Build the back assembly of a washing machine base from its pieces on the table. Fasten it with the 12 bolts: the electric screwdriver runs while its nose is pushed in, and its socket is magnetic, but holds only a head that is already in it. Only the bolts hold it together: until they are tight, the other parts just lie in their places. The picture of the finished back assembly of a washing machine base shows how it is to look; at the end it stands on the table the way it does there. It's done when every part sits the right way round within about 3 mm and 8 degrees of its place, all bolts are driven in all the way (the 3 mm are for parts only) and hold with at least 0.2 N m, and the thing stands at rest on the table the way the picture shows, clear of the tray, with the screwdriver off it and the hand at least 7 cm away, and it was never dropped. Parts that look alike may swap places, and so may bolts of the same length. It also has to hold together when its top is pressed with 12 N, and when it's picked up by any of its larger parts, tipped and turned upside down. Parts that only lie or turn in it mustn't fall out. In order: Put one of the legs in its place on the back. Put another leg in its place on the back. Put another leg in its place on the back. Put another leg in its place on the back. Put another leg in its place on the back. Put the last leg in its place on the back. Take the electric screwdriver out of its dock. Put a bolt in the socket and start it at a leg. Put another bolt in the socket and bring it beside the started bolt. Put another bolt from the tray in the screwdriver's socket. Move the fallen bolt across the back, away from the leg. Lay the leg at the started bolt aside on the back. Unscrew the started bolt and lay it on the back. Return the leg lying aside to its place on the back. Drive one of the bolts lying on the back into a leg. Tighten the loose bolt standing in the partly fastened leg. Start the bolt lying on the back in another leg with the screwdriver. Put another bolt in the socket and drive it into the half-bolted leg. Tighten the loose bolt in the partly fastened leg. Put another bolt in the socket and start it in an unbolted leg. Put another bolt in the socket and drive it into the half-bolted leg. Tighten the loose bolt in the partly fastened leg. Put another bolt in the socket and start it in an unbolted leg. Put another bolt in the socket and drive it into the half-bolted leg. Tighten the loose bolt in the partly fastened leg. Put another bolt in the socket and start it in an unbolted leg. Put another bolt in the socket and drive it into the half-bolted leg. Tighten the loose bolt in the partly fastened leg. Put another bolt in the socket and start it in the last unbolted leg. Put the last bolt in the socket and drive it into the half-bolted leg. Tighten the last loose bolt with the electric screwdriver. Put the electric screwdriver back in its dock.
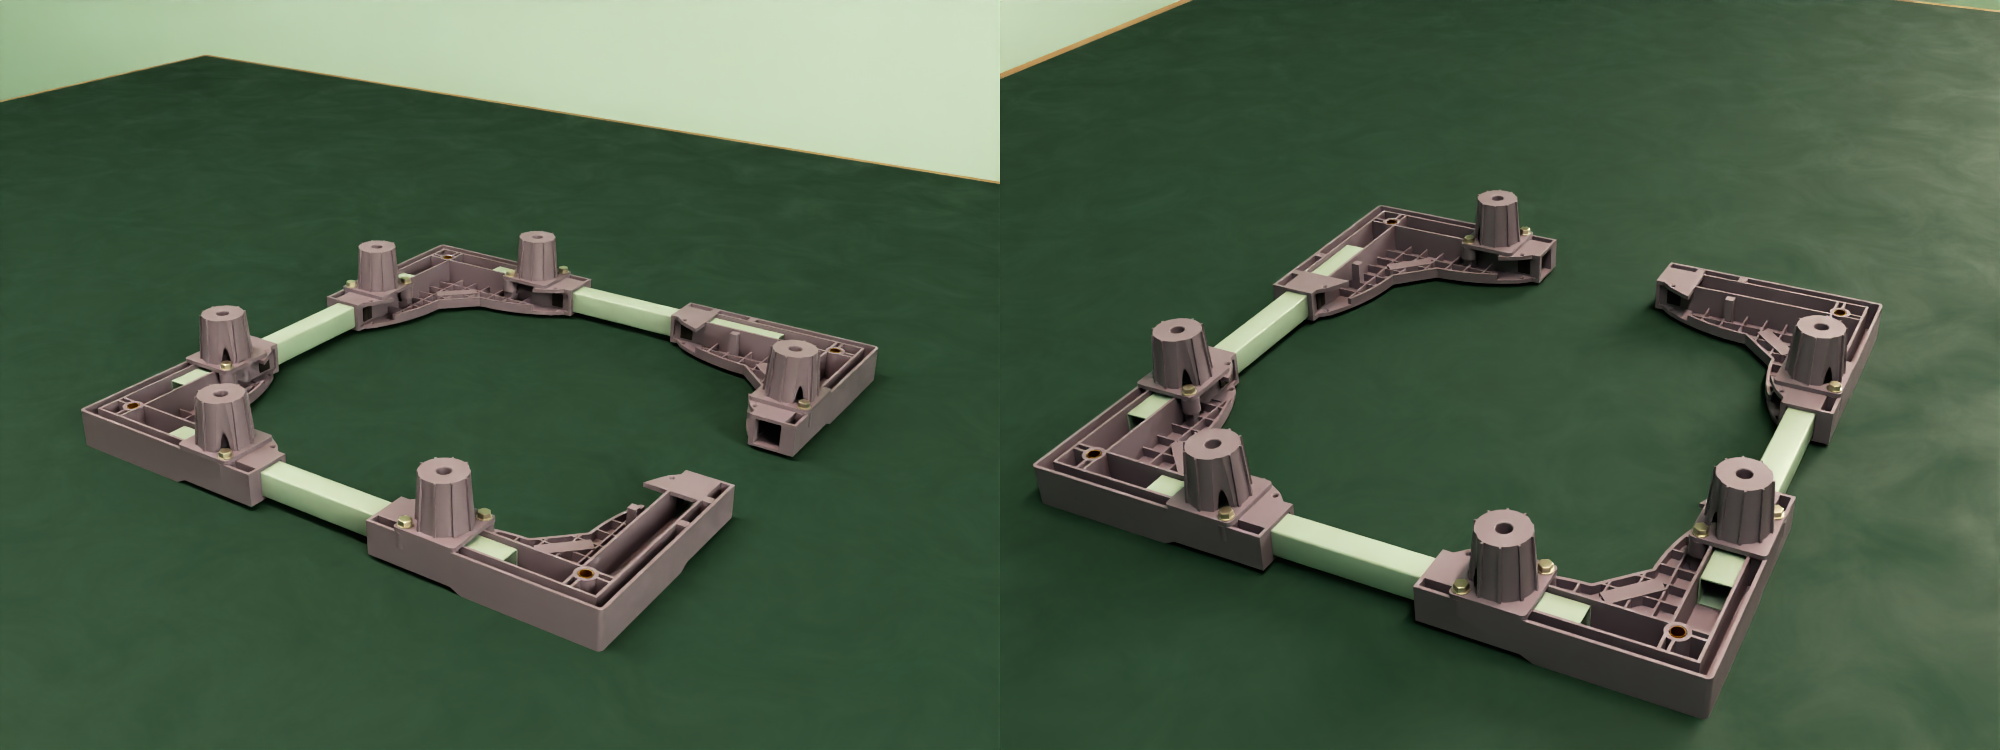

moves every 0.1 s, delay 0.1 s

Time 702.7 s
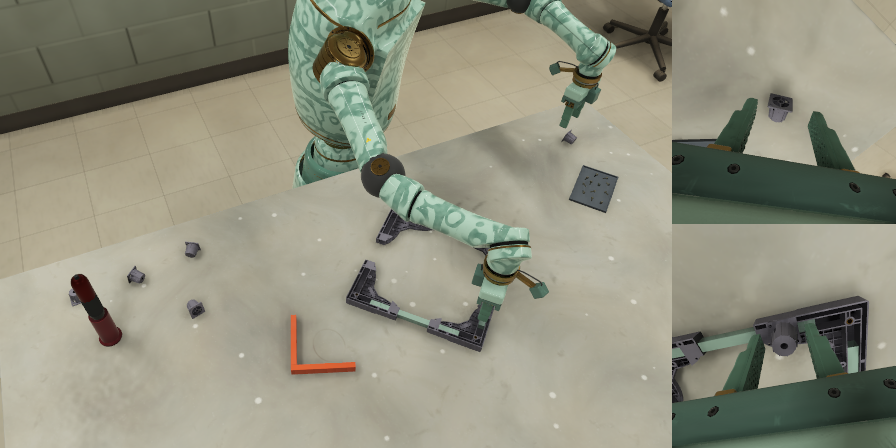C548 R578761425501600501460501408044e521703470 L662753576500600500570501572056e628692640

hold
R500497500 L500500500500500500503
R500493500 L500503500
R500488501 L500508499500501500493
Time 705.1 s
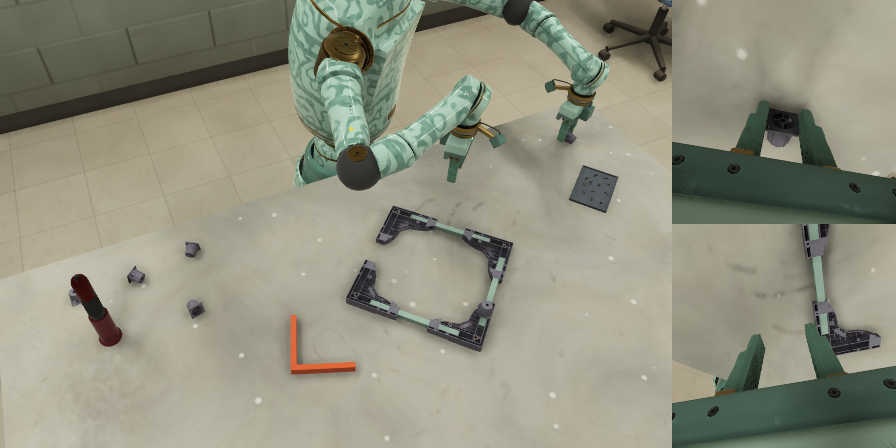C548 R567734505501600499460500408044e509693465 L663767575499600500571501570032e626700637

R498498508
hold
hold
hold
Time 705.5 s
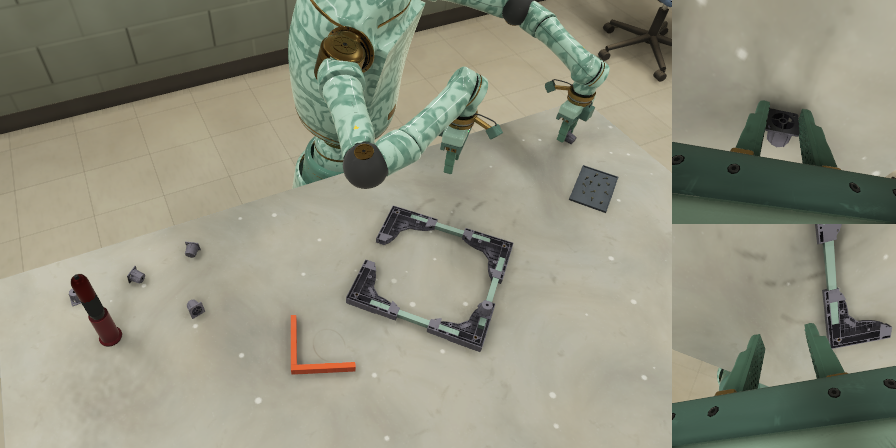C548 R566733510501600500460500408044e511692465 L663767575499600499571501570032e626700637

hold
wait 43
R503498502503501500500 L500496501
R509495505506501500500 L500492501
R517492510510501500500 L499485500
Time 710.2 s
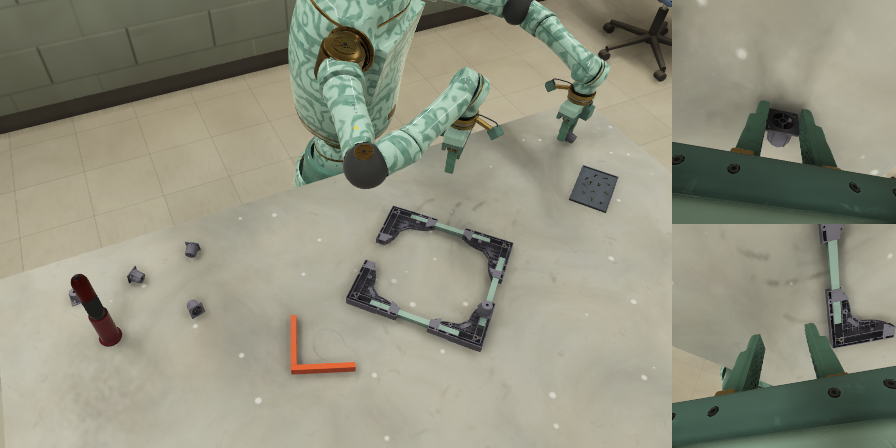C548 R567733511501600503459503409044e511692465 L663766575499600499571501571032e626700637

R526488514516502500505 L497478500499501500500
R533484517520502500500 L491473497496504502500
R537481518522503500503 L483473493493508505500
R539480519523503500500 L473475489489514508500
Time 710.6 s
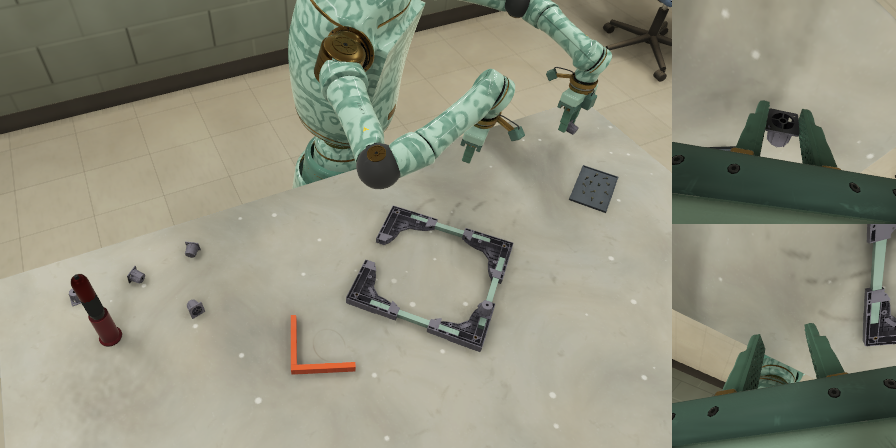C548 R580727517500596528457525413044e518694467 L660756574498600495574505567032e627696640

R539480520524503500504 L465476485485518510500
R538480520524503500500 L461478484482520510500
R538480520524503501500 L458478483480521509500
R537481520523502501500 L457478481478521508500
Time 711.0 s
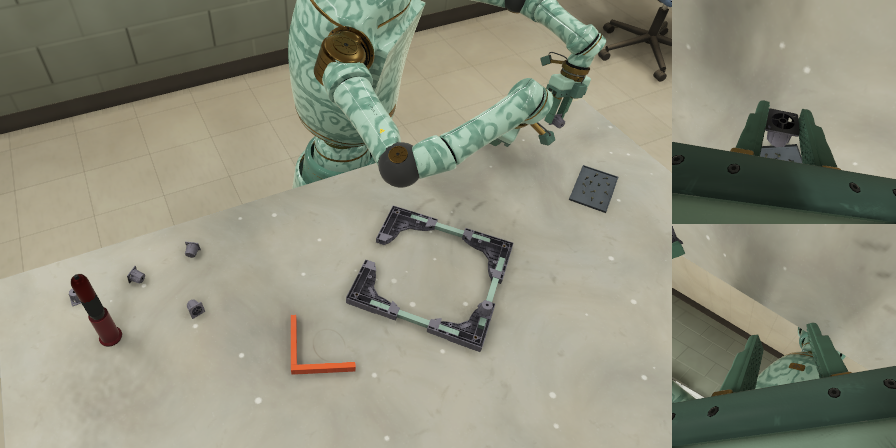C548 R597719525501580560453553429048e530697471 L645746567481595475587528541032e628696647

R535484521521502500500 L458479480477520507500
R527492522516502500500 L458479481476519506500
R519500523512502501500 L458478482475518505500
R511506523507501500504 L461478483476516504500
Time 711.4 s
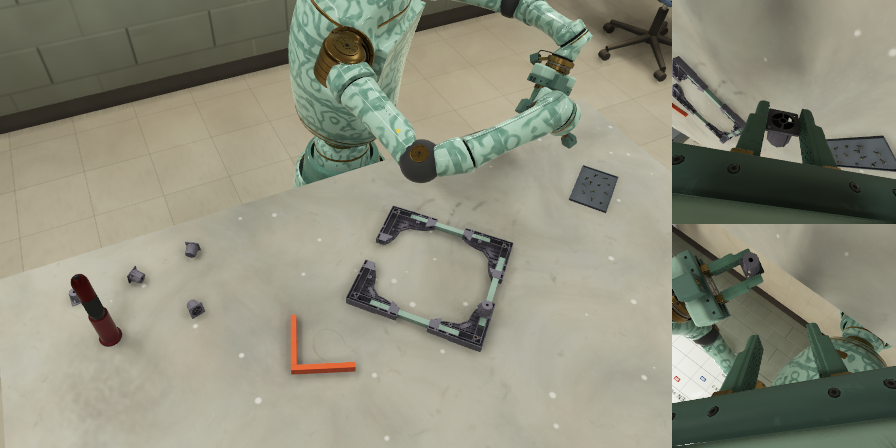C548 R610714534501561580450569448048e541702479 L627736559463580453590543502032e626703653

R504510521 L465480485478514503500
R501510516500501500497 L473485489483510502500
R499508511500501500500 L482489494488506501500
L490494497493503500500
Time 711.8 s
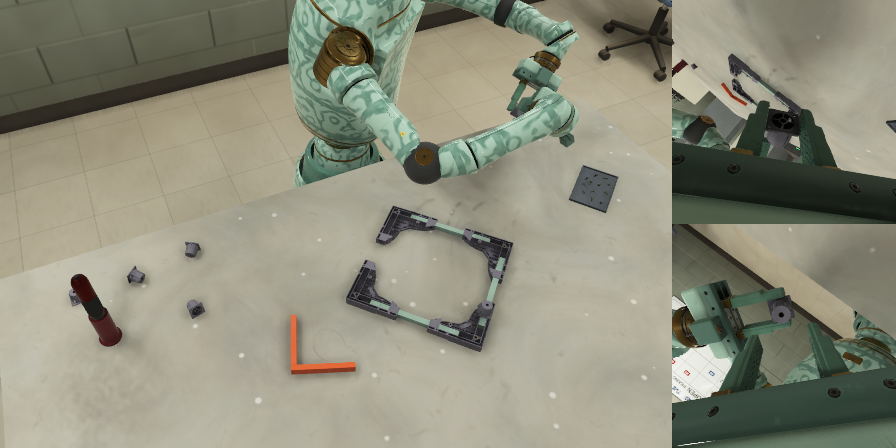C548 R612718542502557582449571451049e544707483 L613729553451563440587542473032e623712655

R499501502
hold
hold
hold
hold
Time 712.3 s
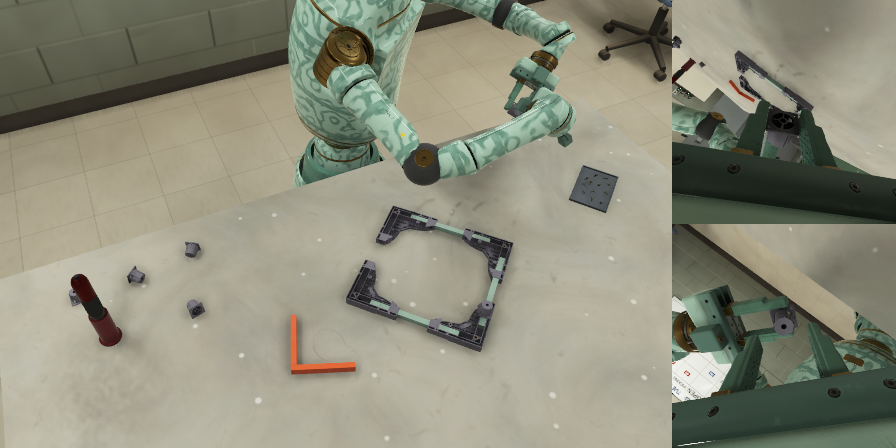C548 R612719543502557582450571451049e544708483 L612728552450561438586541470032e623713655

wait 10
R500500501
R500501503
R500505508499500499500
R500508512
R500508513
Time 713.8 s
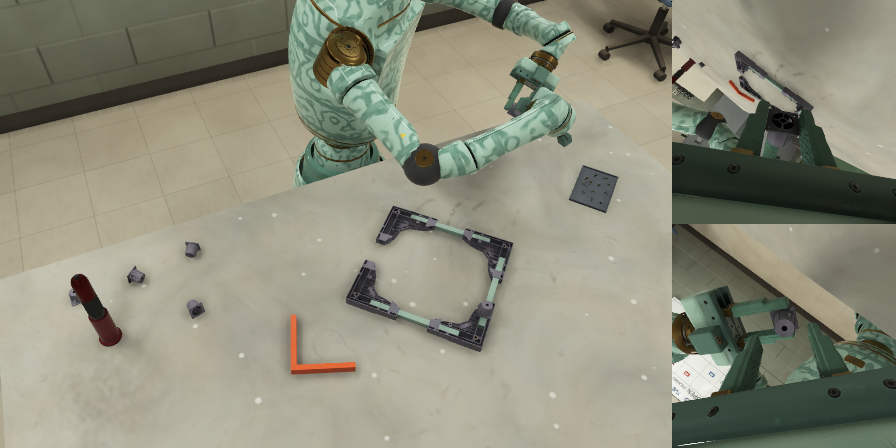C548 R613720545502558582450571451049e544709484 L612728552450561438586541470032e623713655

R500508513
R500507511
R500505508
R499503505
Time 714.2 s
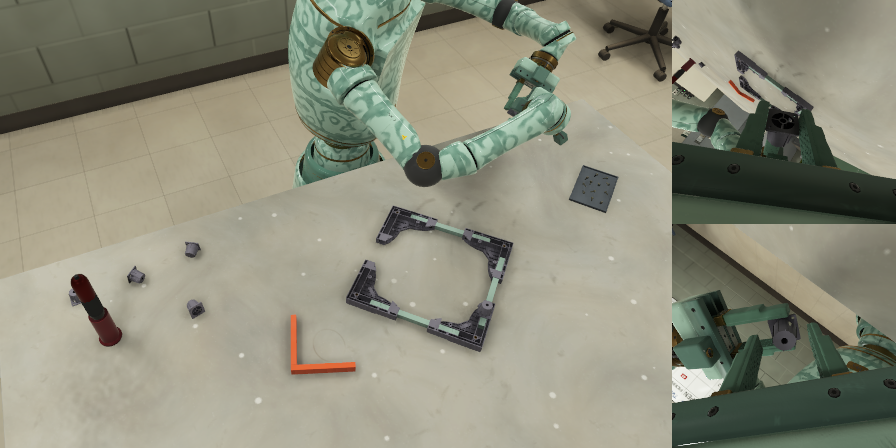C548 R613724550502558582450571451049e545712486 L612728552450561438586541470032e623713655

hold
hold
R499499500500500500460
R499499500500500500460
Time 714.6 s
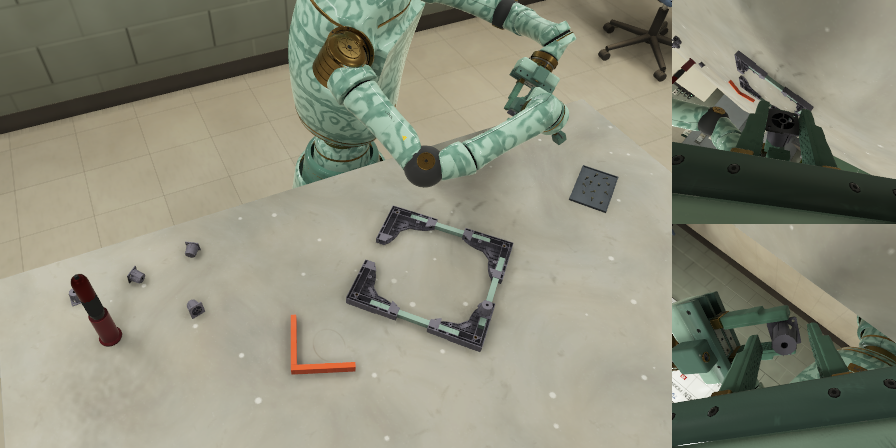C548 R613724551503558582450571451049e545712486 L612728552450561438586541470032e623713655

R500500500499500500460
R500500501500500500490
R500500501500500500490
R499499500500501500490
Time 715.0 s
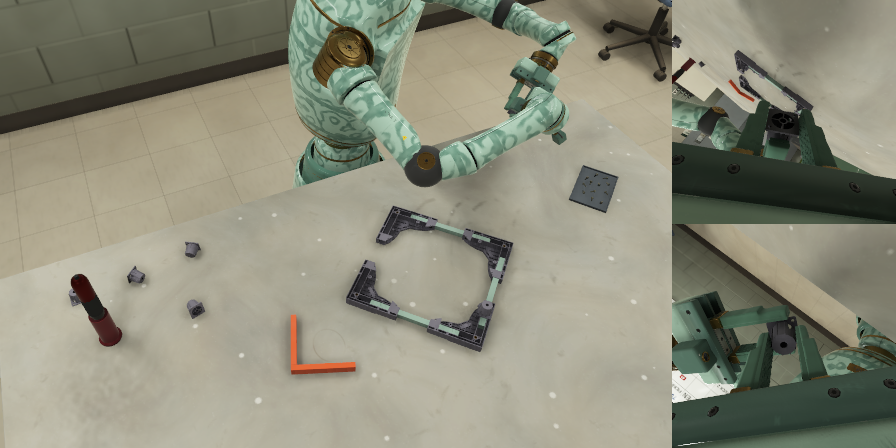C548 R613725551502558581450571451025e545712486 L612728553450561438586541470032e623714655

hold
R500499500500500500500
Re500496498
hold
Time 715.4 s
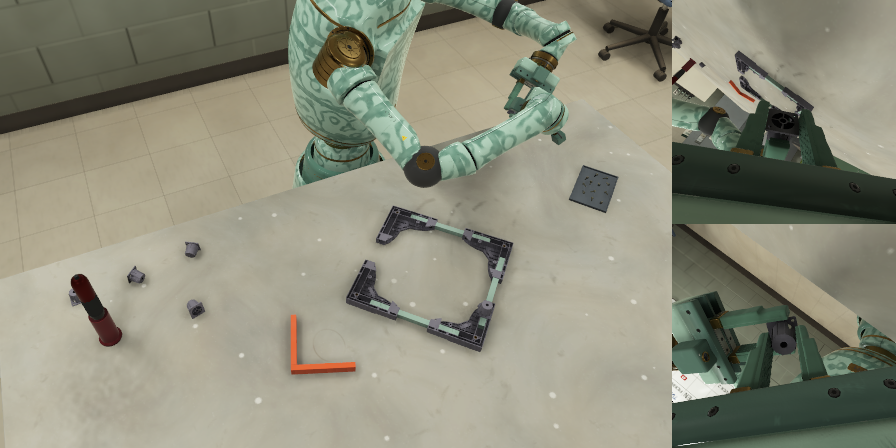C548 R613724551503558581450571451025e545712486 L612728552450561438586541470032e623713655

hold
hold
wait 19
L499499500500500500520
hold
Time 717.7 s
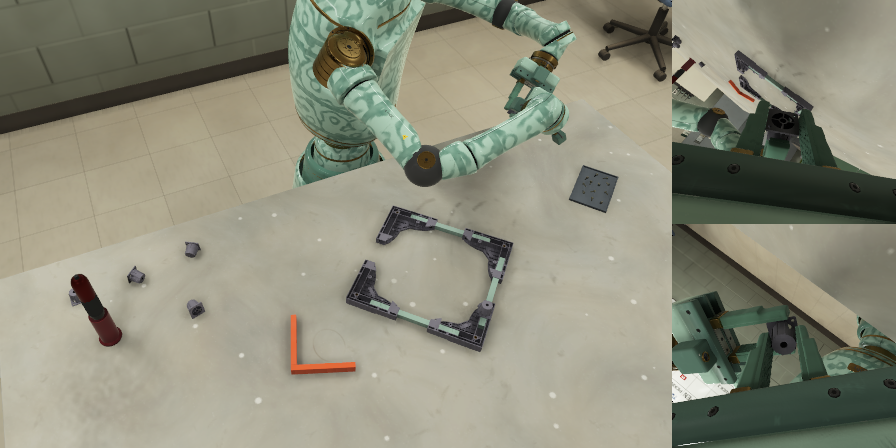C548 R613724551503558581450571451025e545711486 L612728552450561438586541470032e623713655

hold
R499500501
hold
hold
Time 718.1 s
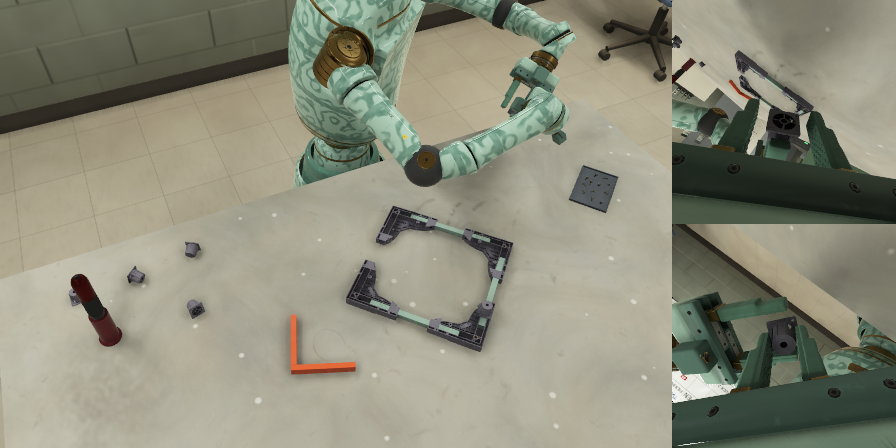C548 R613724551503558581450571451025e545711486 L612728552450561438586541470052e623713655

R499499499 L500499501
R500497497 L501497503
R500494493 L503494506
R497492485499501501500 L507490511
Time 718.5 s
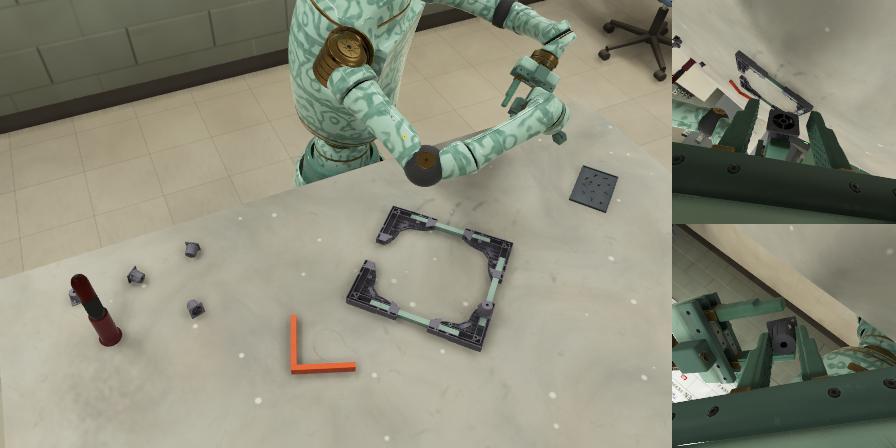C548 R613724550503558581450571451025e545711486 L612727553450561438586541470052e623713655

R494492478498502502500 L511487515501501499500
R490496470496503505500 L513488517502501497500
R487500464494505508500 L514491517504502495500
R482504458492508510500 L513497516508503490500
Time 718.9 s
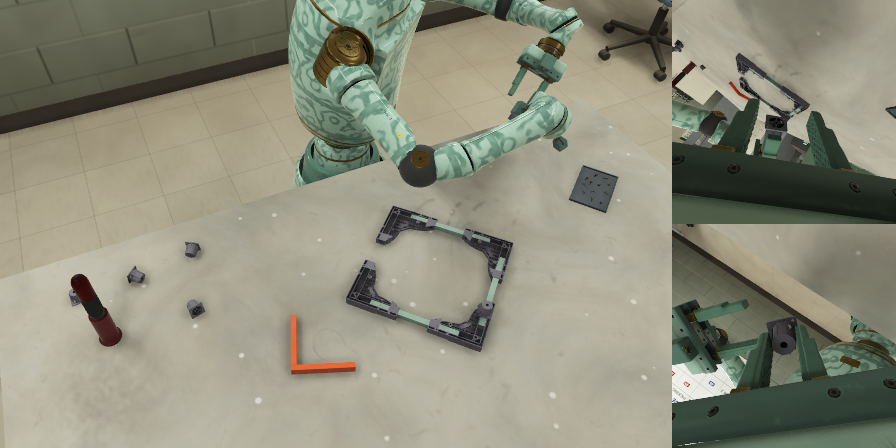C548 R610722539503562579444566450025e542707481 L617723560451563440587539470052e624709659

R478508454491510511500 L512504515511504486500
R477510453491510511500 L510509515513505484500
R478511453490510511500 L511512516515506483500
R478510454490511511500 L511512515515507482500
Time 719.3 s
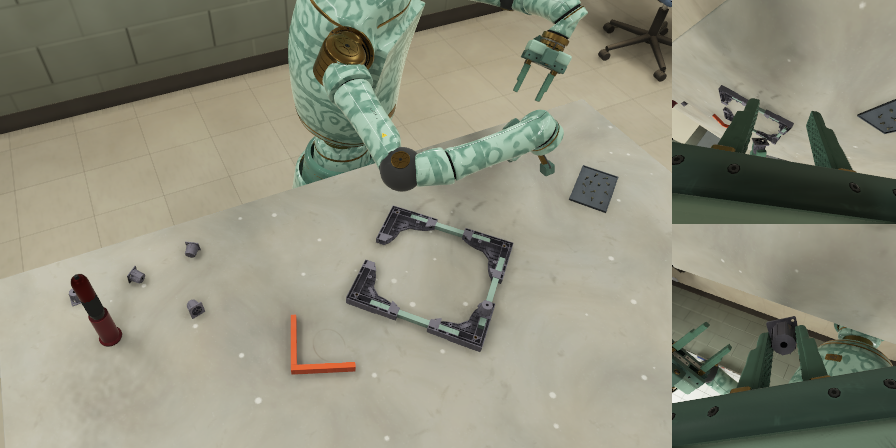C548 R601725519503572569427550452025e531702473 L623725567463582456592525470052e626701660

R478509453490512511500 L511511515516507482500
R478510453490512510500 L511511515516507483500
R478511452489512509500 L511510514516507484500
R478512453489512509500 L510509513515507486500
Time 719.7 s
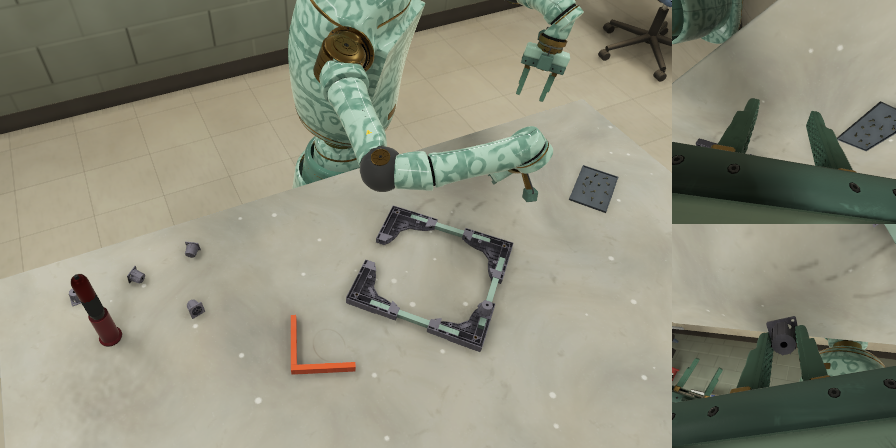C548 R591730498503582557413531461025e520697468 L628731573483596480593509464052e628693656

R478510454490512509500 L509507512514506488500
R477507454490513508500 L507504508510504491500
R477505452490514507500 L504502505506502494500
R477507452490514507500 L501501503503501497500
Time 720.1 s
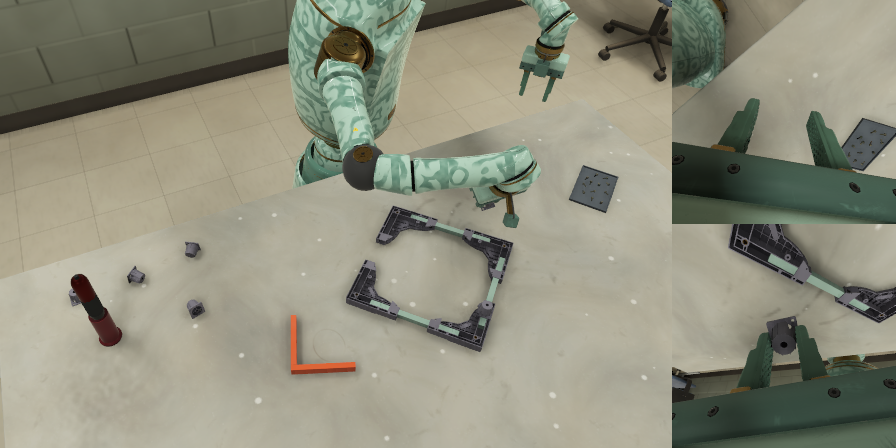C548 R582734477502590544404514476025e511693465 L632734577498600498591501458052e629688651

R478509453489514507500
R478509452489514506500
R478509452490514505500
R478510451490515504500e489495499
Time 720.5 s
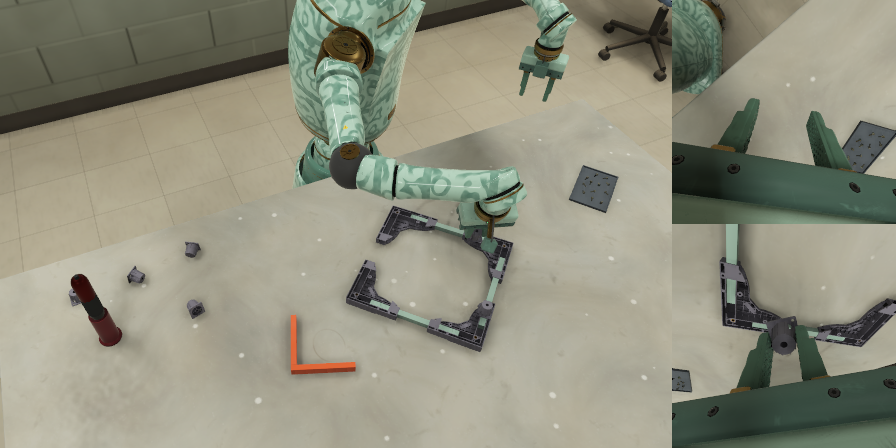C548 R572738456501596529400502496025e504691464 L632734578500600500590500457052e629687650

R479509451489515504500
R479508452489515503500
R479509453489515503500
R479509453489514502500
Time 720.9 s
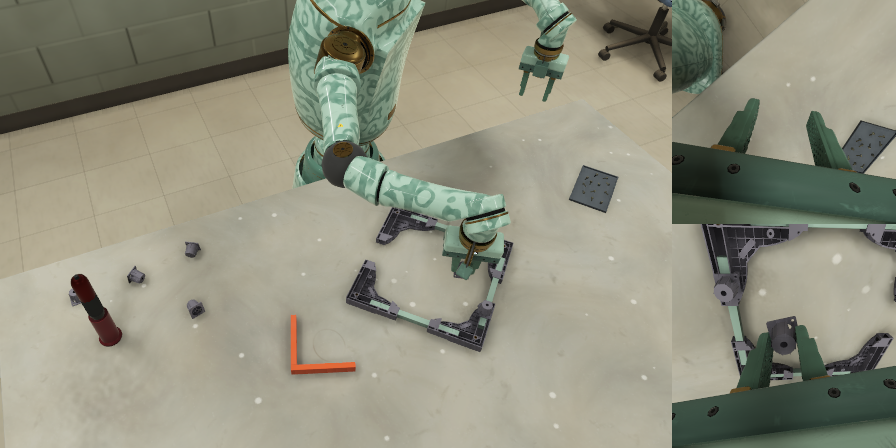C548 R562742435501599515402498519025e501690464 L632734578499600500590500457052e629687650

R481509456490513501500
R484514465491511501500
R488519476493508500500
R493521487496505500500
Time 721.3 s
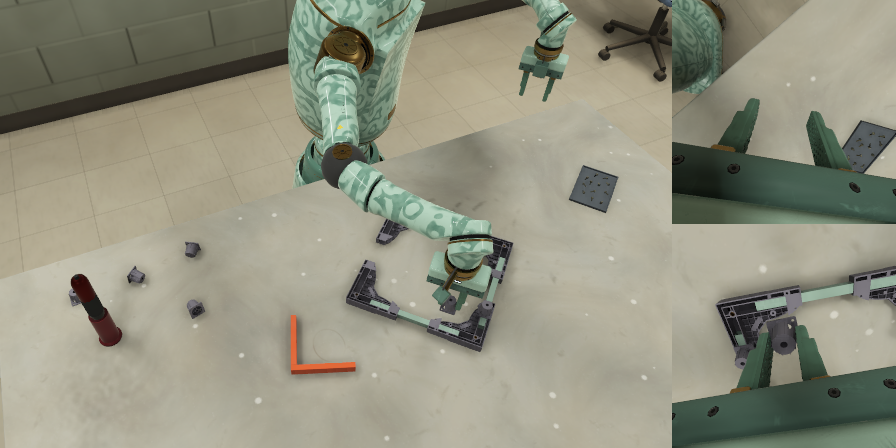C548 R555747418500600502407499537025e501691464 L632734578499600500590500457052e629687650

R497521495
R501517499
R501511501
R500505501
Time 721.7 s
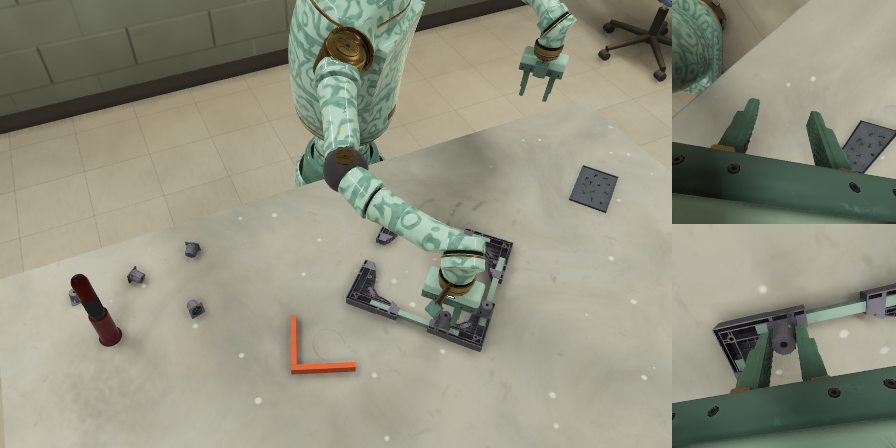C548 R554756415500600500408500540025e501695464 L632734578499600500590500457052e629687650

hold
hold
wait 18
R500500501
R500502501
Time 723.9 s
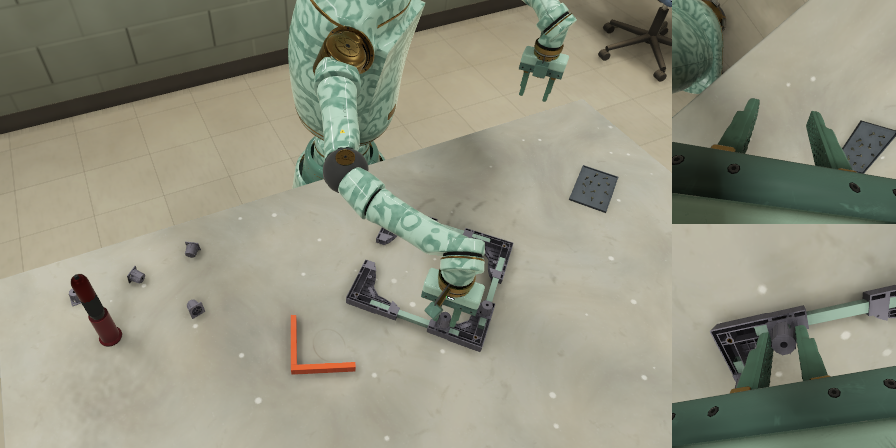C548 R554757416500600500408500540025e501695464 L632734578499600500590500457052e629687650

R501504500
R501504500
R501504501499500499500
R501504501
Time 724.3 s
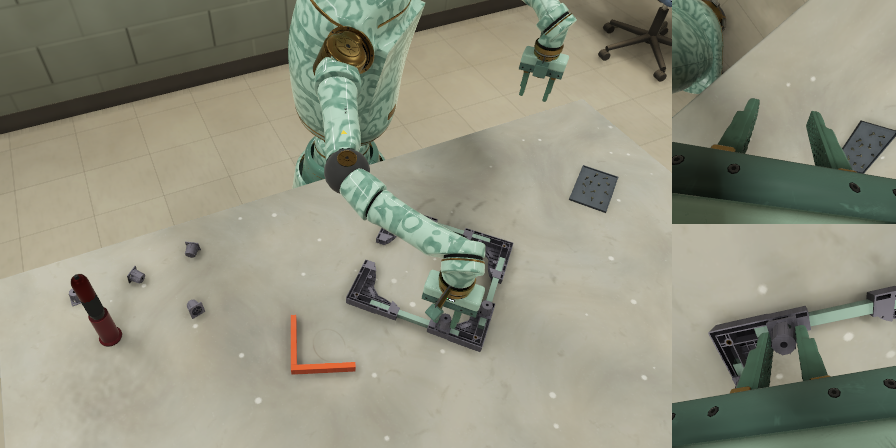C548 R554758416500600500408500540025e502696465 L632734578499600500590500457052e629687650

R500504501
R500504501
R500504500
R499503500
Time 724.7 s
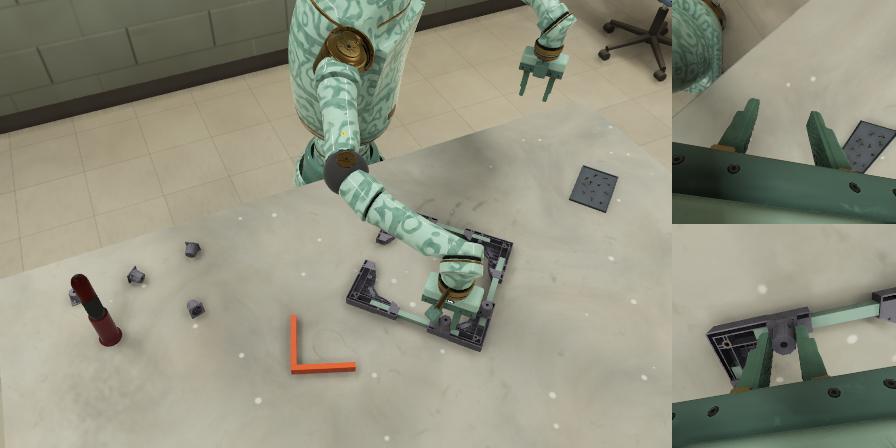C548 R554760416501600499408501540025e501697465 L632734578499600500590500457052e629687650

R500499500
hold
hold
hold
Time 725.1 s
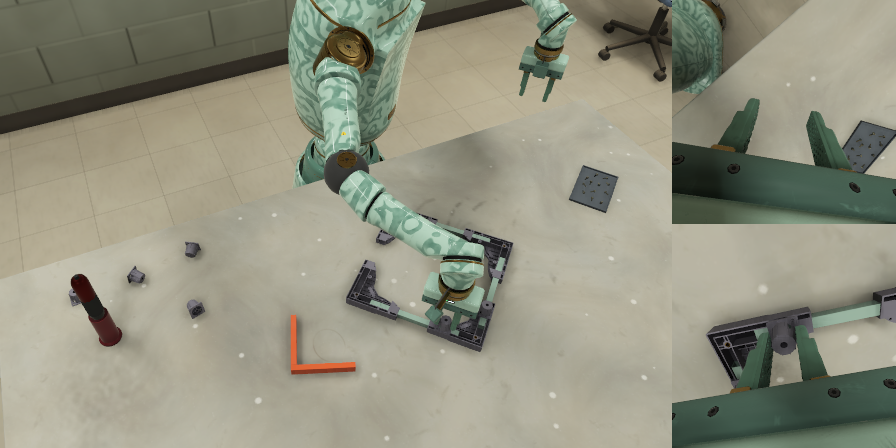C548 R555760416501600499408501540025e502697465 L632734578499600500590500457052e629687650

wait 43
R499499500
hold
R499499500
R499499500500500500518
hold
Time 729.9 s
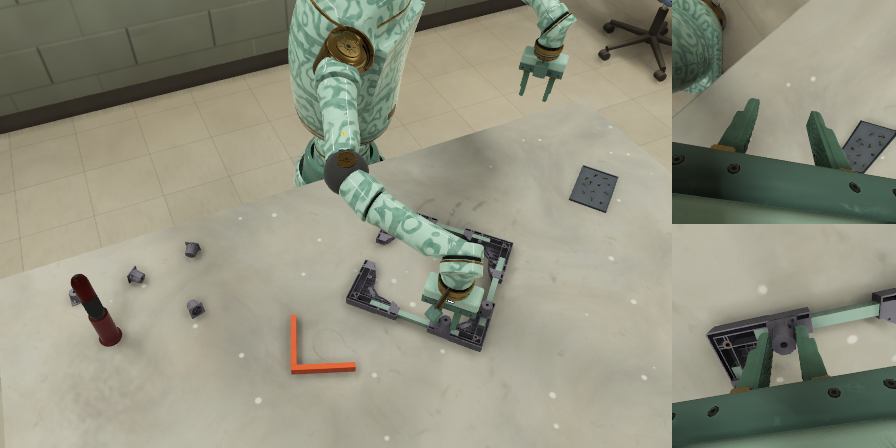C548 R554760416501600499408501540025e502697465 L632734578499600500590500457052e629687650

hold
hold
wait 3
R499497501
R499493501
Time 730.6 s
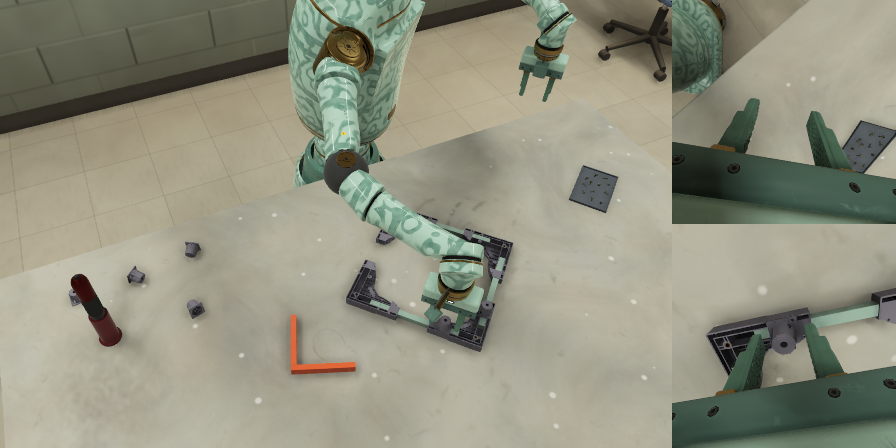C548 R554760416501600499408501540043e501697465 L632734578499600500590500457052e629687650

R500487501
R500480502
R501477508500498500500
R503476516500495500500
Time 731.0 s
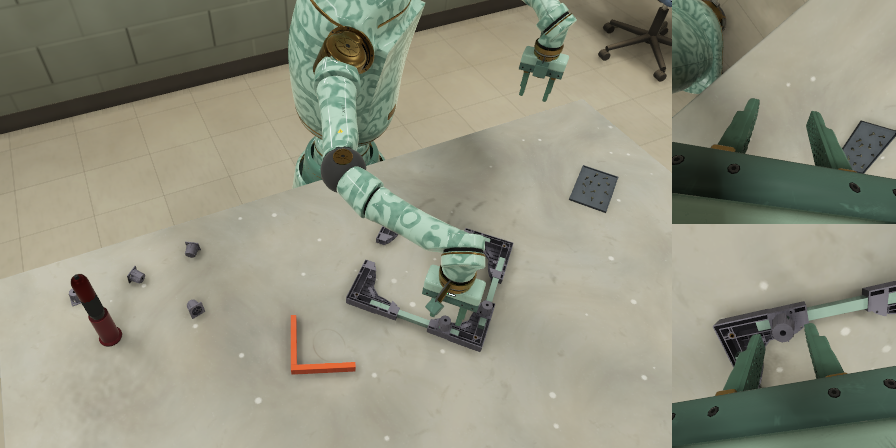C548 R554753416501600499408501539043e500695464 L632734578499600500590500457052e629687650

R505480527500492500500
R507485537500490501500
R509488543501488501500
R511489546501486500500
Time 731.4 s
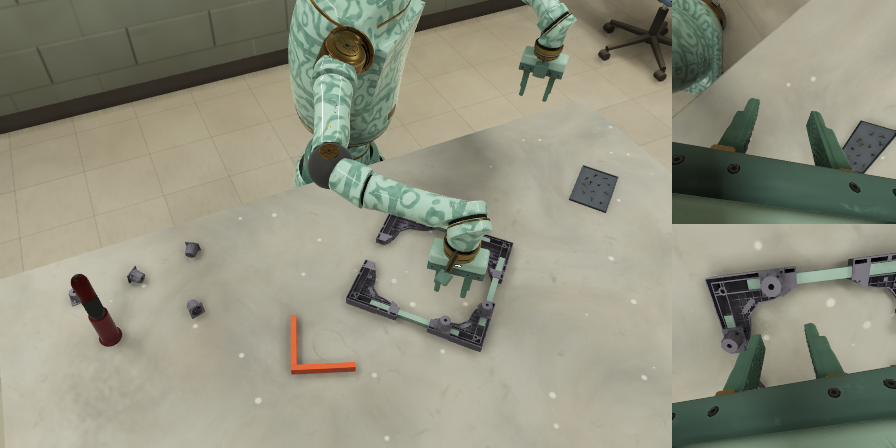C548 R557746429501600498404501527043e494691464 L632734578499600500590500457052e629687650

R511490547501486500500
R511490548501486500500
R511491549501486500500
R511492549501486501500
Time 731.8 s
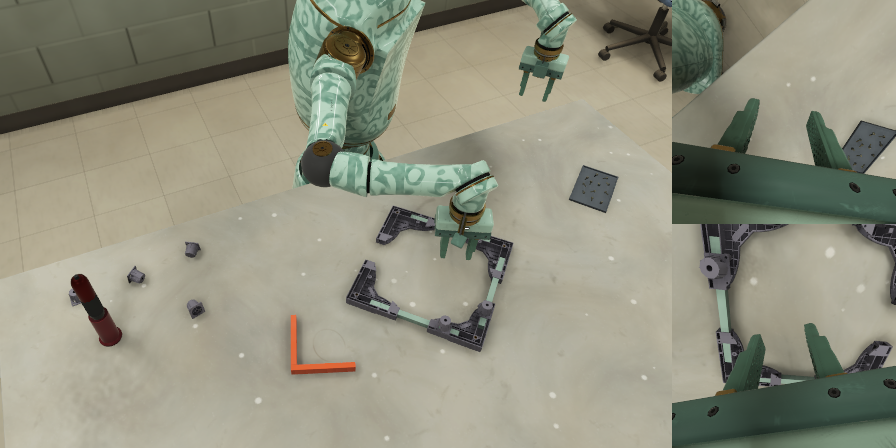C548 R562741450501600498400501506043e491690464 L632734578499600500590500457052e629687650

R511492549501486501500
R511492548501486500500
R511491548501486500500
R511491548501486500500e520497499
